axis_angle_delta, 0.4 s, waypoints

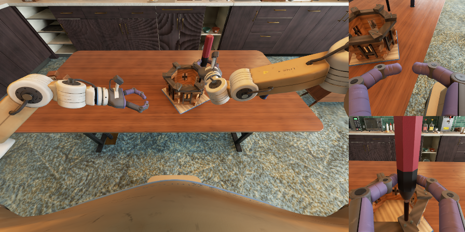R 611 -140 326, 99 1 -14, 1 -100 -3, 23, tips 0 -20 146, 0 19 146. L 422 113 269, 36 -79 -50, -91 -41 0, 15, tips 0 16 130, 0 -15 130. Base. Head 0 55. Camera 93 1 629, 57 0 -82, 0 -100 0

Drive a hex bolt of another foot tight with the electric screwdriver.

right position: 0.0 0.1 0.0; rotation: 0.02 0.42 0.91 0.1; gripper: 0.8; thumb: 0.0 2.5 -1.2; index: 0.0 -3.9 -2.1
left position: 0.0 0.0 0.0; index: 0.0 0.0 0.0
base: 0.0 0.0 0.0
head: 0.1 0.0
